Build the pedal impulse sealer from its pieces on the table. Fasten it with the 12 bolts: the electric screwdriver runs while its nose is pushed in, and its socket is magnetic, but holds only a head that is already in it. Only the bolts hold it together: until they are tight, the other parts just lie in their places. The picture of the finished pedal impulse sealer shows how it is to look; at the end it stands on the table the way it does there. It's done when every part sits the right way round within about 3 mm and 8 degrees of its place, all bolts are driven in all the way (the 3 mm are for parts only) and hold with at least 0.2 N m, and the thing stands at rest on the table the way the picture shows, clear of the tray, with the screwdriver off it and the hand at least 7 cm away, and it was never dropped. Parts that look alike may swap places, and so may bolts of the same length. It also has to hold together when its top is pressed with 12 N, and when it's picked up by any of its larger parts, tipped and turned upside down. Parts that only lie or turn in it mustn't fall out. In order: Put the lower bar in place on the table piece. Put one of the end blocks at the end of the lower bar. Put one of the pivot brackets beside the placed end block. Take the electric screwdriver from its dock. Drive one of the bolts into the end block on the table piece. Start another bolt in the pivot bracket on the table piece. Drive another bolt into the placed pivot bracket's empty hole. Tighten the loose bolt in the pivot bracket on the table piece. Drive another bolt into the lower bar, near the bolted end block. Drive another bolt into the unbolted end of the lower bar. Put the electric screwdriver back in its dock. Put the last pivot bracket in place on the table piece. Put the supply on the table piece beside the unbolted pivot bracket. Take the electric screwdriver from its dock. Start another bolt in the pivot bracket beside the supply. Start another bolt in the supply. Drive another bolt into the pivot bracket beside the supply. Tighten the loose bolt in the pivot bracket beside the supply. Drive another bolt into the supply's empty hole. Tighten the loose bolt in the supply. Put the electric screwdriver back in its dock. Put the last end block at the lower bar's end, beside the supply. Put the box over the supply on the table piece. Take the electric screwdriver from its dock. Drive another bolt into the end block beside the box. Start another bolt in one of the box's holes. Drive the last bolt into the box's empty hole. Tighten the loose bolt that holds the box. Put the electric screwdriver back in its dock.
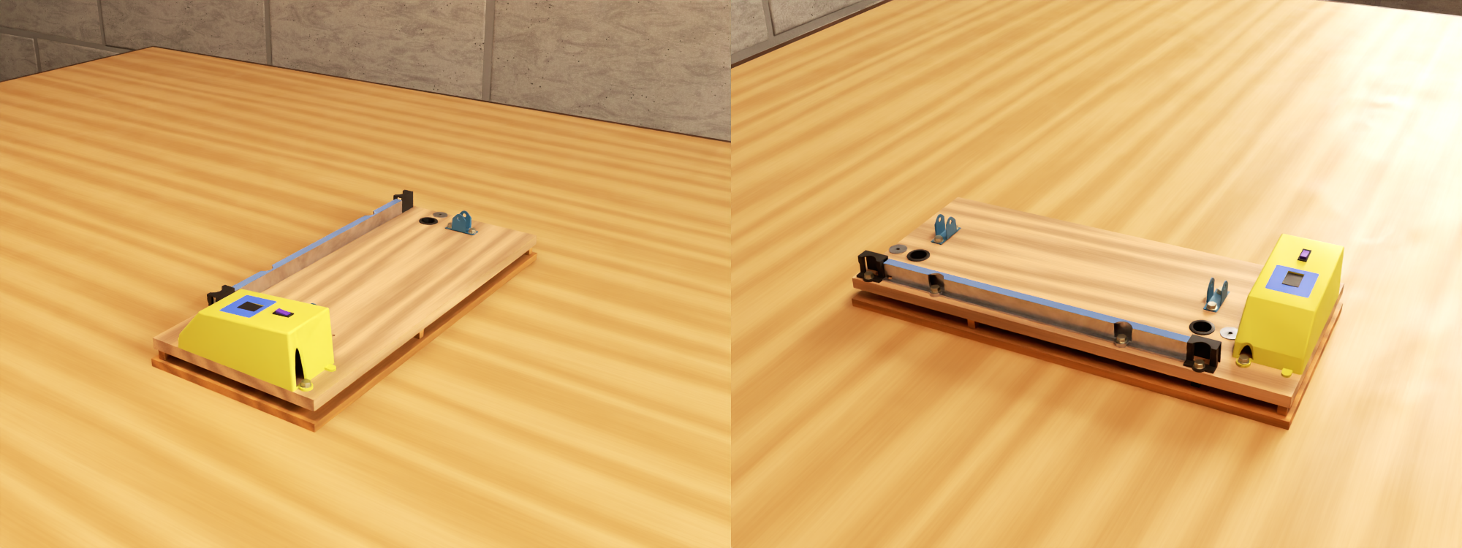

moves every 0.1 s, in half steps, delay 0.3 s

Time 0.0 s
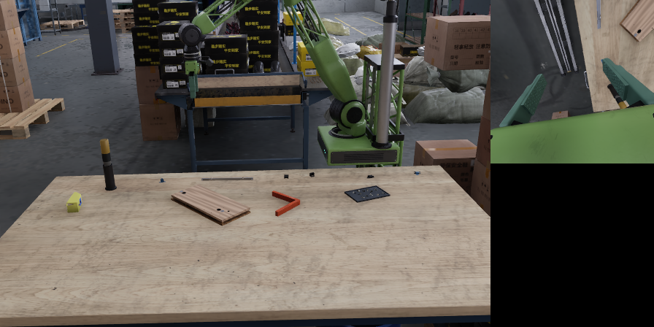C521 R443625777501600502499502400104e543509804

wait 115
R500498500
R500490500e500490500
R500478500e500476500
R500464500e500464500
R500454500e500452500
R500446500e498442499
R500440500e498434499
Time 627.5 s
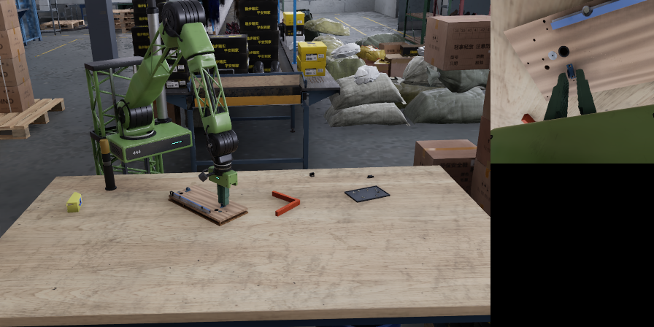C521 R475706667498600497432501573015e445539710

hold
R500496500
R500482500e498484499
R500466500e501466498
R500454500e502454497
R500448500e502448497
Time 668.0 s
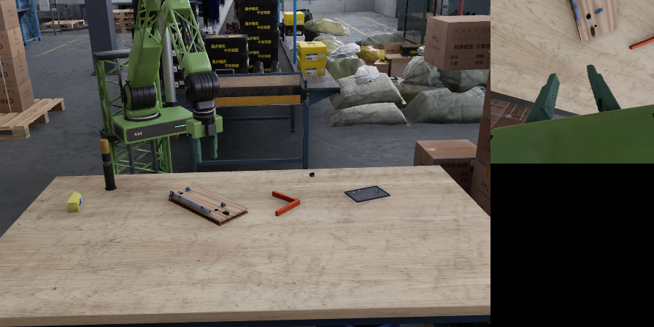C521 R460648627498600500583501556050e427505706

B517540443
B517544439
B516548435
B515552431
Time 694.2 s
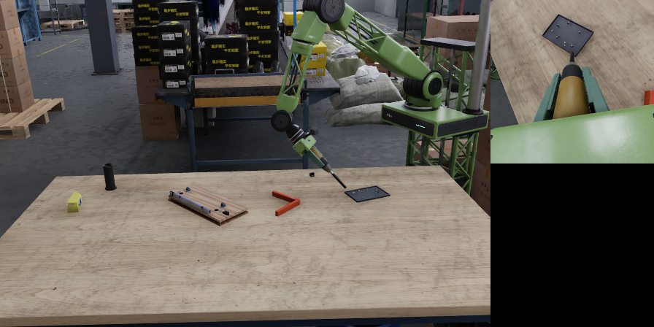C521 R577687707567570473461501408034e576536748

R520502492
R516504494
R511506495
R505506496
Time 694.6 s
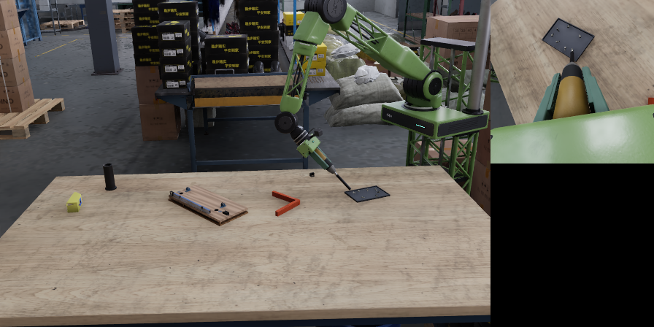C521 R582688705567569473461502408034e578536745

R504504498
R504504498
R503504499
R503504499
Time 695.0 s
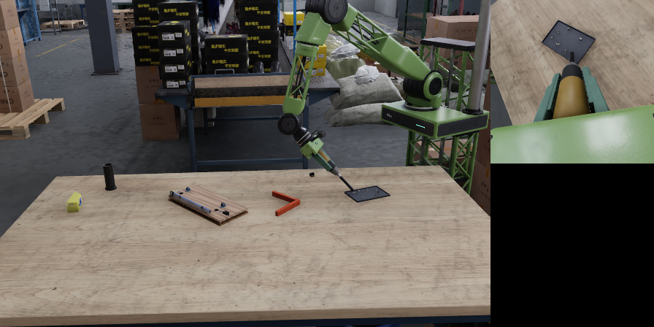C521 R583689704567569473461502408034e578537744

R503504499500502500500
R503504499
R503504499
hold
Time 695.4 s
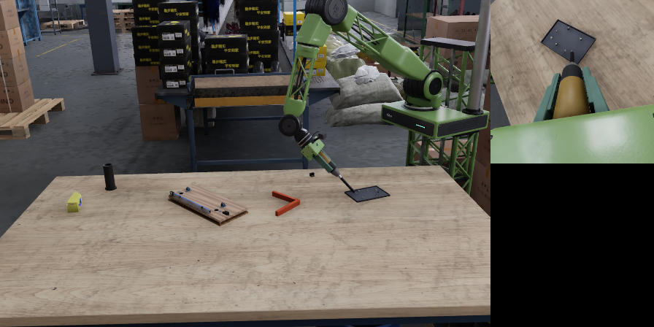C521 R584690704567569473461502408034e578537743

hold
hold
hold
hold
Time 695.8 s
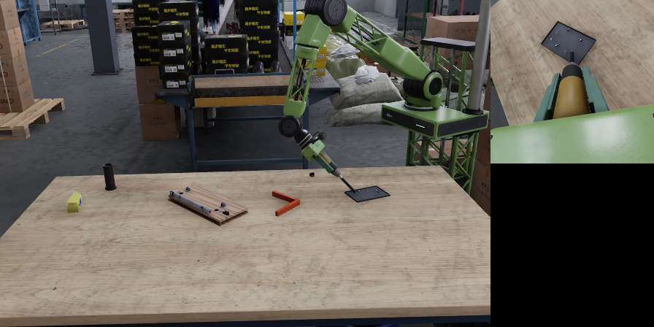C521 R585691704568568472460502408034e577538743

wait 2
R505502496
R511502495
R512502493
R512502493
R512502493
R513500495
R512500496
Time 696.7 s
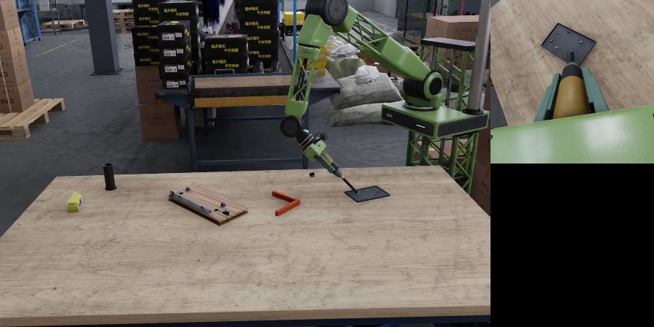C521 R587690703568568472460502408034e579537742

R512502496
R512502501501508503500
R510502507501518503500
R513502513501526503500
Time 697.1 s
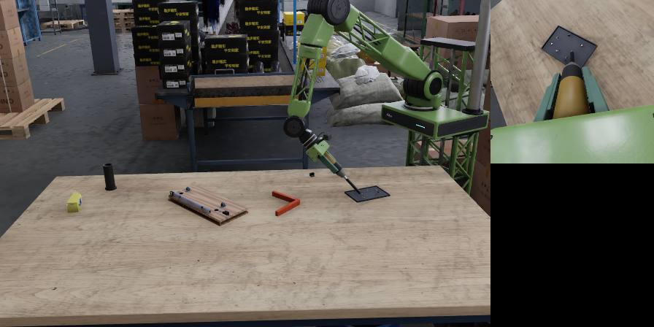C521 R589690701567569472460502408034e580537740

R515502517503528502500
R518500517503530502500
R519502515502532504500
R520502514501530503500
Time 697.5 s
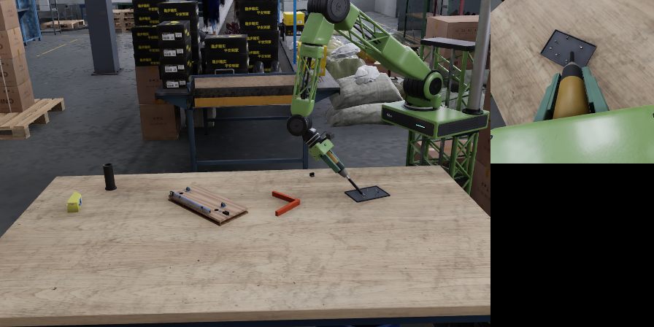C521 R592691703562568462447502415034e580534744

R518502512502530501500
R519502511503532499500
R522502510503532502500
R523500509503530502500
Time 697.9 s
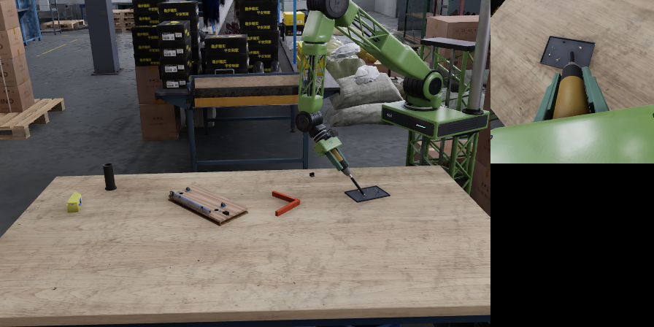C521 R597690706551568448428501430034e580531748

R524500507504530501500
R524500507503530499500
R523500506502528501500
R517500497502518501500
